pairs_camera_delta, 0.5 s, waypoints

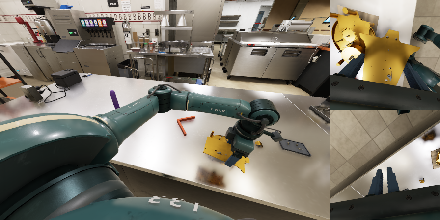R 521 190 182, 0 79 61, -79 -38 48, 11. L 256 167 436, -5 77 64, -46 55 -70, 90. Base. Head 38 38. Camera 527, 0 -79 -61

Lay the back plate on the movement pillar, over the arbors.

R: position x=-1 y=-1 z=+0 rotation rx=+0.0 ry=+0.1 rz=-0.1 | L: position x=-1 y=-1 z=-1 grip=-11 | base forward=+8 left=-16 turn_left=+0.0
